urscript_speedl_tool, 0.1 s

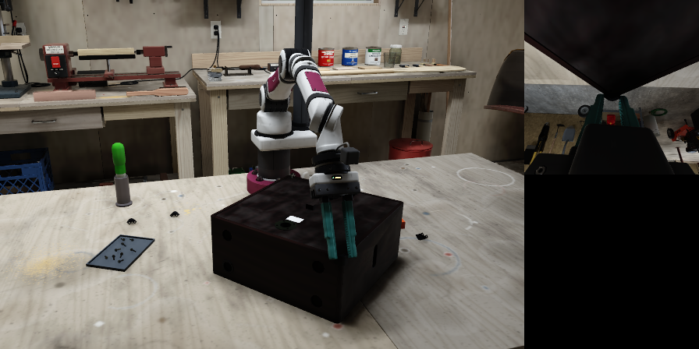R 138 405 721, 9 85 -52, 99 0 16, 23. Camera 553, 0 34 94, 100 0 0

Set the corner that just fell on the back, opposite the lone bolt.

speedl(in_tool([0.005, 0.002, 0.002, 0.00, 0.00, 0.00]), a=5)
rq_move(254)
